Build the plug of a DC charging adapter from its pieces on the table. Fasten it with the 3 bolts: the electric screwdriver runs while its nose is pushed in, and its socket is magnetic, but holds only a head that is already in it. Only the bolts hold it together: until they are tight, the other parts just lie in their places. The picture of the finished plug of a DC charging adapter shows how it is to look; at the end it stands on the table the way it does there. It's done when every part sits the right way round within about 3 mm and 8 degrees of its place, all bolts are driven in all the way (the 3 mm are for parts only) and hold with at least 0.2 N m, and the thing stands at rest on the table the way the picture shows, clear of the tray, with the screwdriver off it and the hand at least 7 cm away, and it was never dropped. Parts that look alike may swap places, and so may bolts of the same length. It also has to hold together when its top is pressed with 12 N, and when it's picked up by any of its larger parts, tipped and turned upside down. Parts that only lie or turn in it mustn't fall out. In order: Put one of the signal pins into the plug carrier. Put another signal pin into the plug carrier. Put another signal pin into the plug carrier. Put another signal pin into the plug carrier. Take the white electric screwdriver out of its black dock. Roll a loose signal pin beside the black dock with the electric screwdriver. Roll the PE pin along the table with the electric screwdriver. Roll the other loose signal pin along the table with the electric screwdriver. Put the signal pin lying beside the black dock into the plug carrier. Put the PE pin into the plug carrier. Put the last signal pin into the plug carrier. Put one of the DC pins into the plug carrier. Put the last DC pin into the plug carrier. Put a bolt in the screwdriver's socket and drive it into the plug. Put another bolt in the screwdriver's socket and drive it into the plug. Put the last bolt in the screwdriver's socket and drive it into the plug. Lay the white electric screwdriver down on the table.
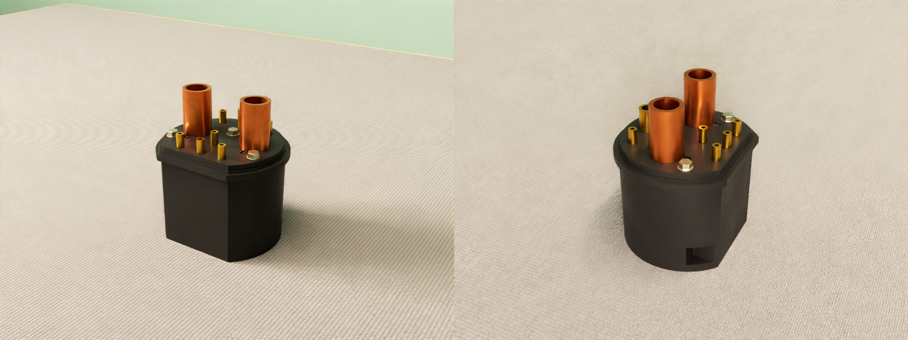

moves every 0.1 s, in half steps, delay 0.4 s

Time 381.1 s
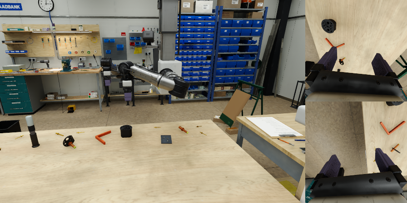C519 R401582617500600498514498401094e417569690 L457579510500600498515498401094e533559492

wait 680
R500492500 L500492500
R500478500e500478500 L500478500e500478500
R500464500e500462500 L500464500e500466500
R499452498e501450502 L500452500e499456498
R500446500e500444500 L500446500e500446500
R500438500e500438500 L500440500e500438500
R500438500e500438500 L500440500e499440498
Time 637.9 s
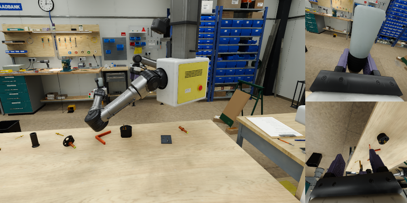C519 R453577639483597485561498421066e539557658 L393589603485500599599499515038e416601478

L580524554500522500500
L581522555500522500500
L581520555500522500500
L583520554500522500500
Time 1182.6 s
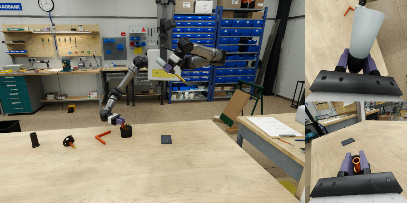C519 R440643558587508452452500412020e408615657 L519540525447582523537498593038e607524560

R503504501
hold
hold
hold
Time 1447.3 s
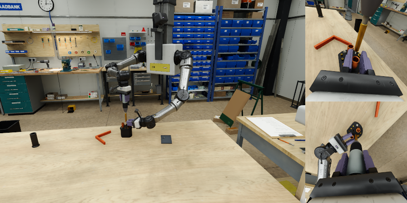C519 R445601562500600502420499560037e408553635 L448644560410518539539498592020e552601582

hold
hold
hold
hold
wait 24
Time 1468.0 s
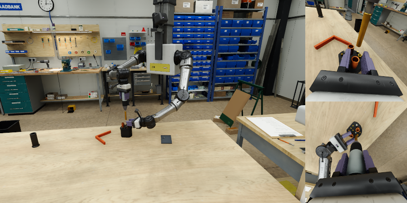C519 R444597562499600502420498560037e411561635 L449644560410518539539498592030e553601582

R499498498 L547452490492526486495
L538460495491530484500
L531466501491532484500
L529470502488532484505
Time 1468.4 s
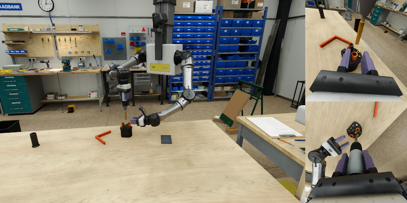C519 R444597562499600502420498560037e411561635 L458637556411519541541499591033e564598577

L529470502487532484500
L530468500487532484500
L531470499487532484500
L534470499486532487500
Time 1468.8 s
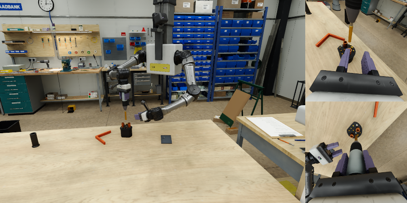C519 R444597562499600502420498560037e411561635 L467628555423531556559498581032e570588568

L532472500484532488500
L532474500484532488500
L531478499482532489500
L531482499483532491500
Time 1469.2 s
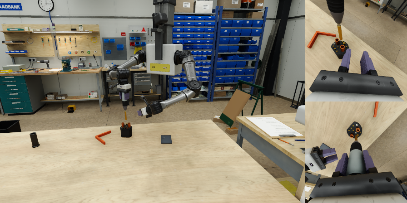C519 R444597562499600502420498560037e411561635 L474621555443546568576498565028e570578562

L532488496482532492500
L532492496482532492500
L532498496483532494500
L532502496481532495500
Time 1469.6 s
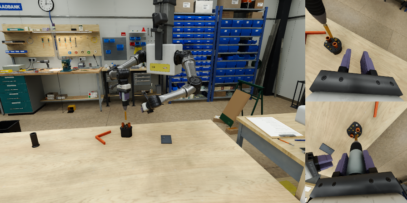C519 R444597562499600502420498560037e411561635 L481616554464558573589498546028e569570558

L532508496479532496500
L532512496480532497500
L530518497481532499500
L529520495481530499500e504486495
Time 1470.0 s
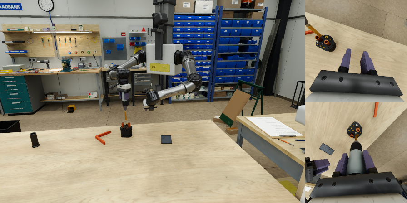C519 R444597562499600502420498560037e411561635 L488614553484569570597498524028e568565555

L528526493479530500500
L530532492480532502500
L528538493481532504500
L528542493481530504500
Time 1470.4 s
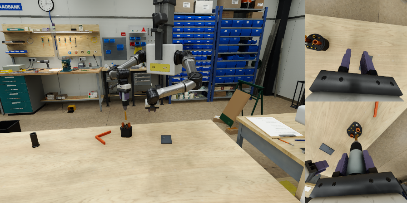C519 R444597562499600502420498560037e411561635 L495616552502580561600498500028e569562554

L528548493481530506500
L528554493481532506500
L528556493482532508500
L527554494482530508500
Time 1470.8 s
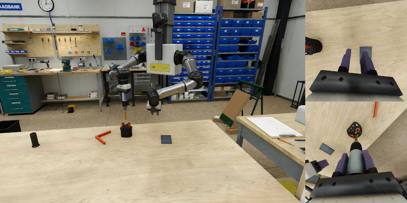C519 R444597562499600502420498560037e411561635 L501623551513588547597498477028e571561554

L527554494483530510500
L528554496484532512500
L527552494484532512500
L526554493484530512500
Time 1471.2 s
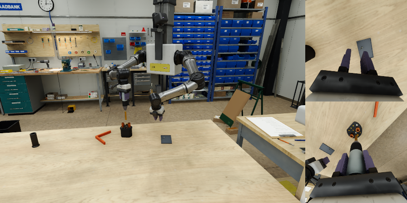C519 R444597562499600502420498560037e411561635 L507634550517594530589498455028e574564555

L522554495486530512500
L524552494487530514500
L518540495491524512500
L512526498493516508500
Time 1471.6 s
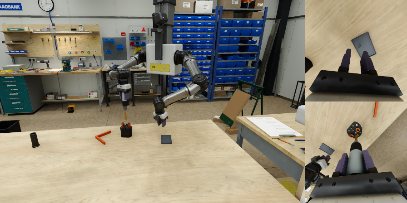C519 R444597562499600502420498560037e411561635 L513646549515598514577497436028e579567557

L505514497
hold
L499500498
hold
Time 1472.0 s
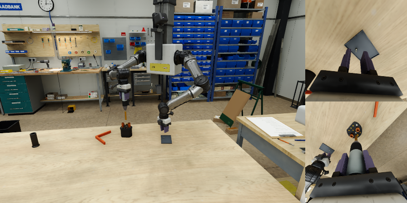C519 R444598562499600502420498560037e411561635 L518657547508600503562498421028e584570559

hold
hold
hold
hold
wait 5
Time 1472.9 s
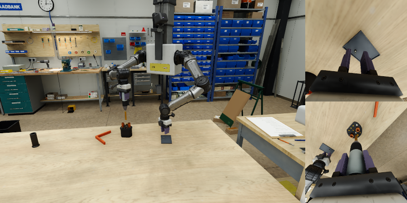C519 R444597562499600502420498560037e411561635 L518659547506600501560497420028e585570559

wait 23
L500500500500500500490
L500504500500498500500
L500508500500494500500
L498514501500486500500
L499520503500482500500
L500524504500482500500
L499524503498484501500
L498522501498490501500
L499518498500496500500
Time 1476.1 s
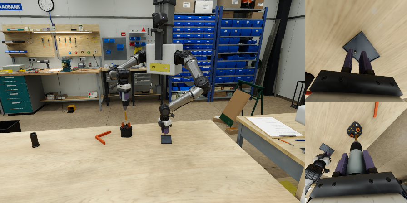C519 R444597562499600502420498560037e411561635 L518660547506600501564497423018e585572560

L499510498
hold
hold
hold
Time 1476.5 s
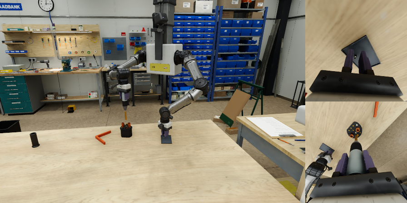C519 R444597562499600502420498560037e411561635 L518665548505600502572497431018e583575561

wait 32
L501502497500500500497
L501504497500500500507
L500506500
L500508500
L500510500
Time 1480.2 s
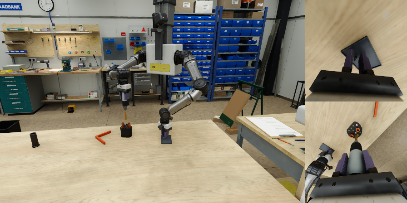C519 R444597562499600502420498560037e411561635 L518667548505600502572497431018e583576562

L500508500
L500506500
L499502498
hold
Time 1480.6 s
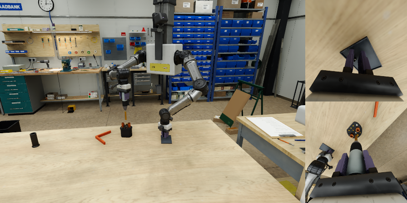C519 R444597562499600502420498560037e411561635 L518668548505600502572497431015e582576562

hold
hold
hold
hold
L499504498
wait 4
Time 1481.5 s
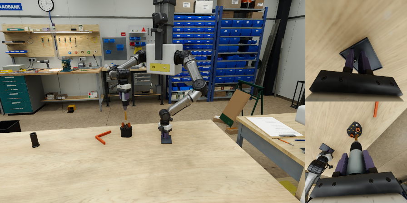C519 R444598562499600502420498560037e411561635 L518669548505600502572498431015e582577562

hold
hold
L500500500500500500491
hold
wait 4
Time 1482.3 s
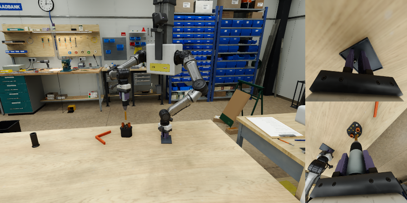C519 R444597562499600502420498560037e411561635 L518670548505600502572498431015e582577562

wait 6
L502500499
L506500499
L511500499
L511500499
L511502499
L511502499
